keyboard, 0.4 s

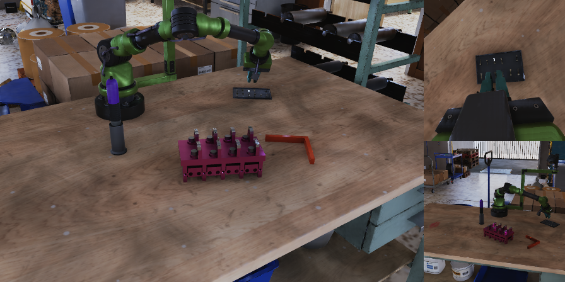R 164 551 1454, -6 82 56, 100 5 4, 11. Camera 631, 1 49 87, 100 -2 0

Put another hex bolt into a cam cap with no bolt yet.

> a4 f31 w44 i5 l2
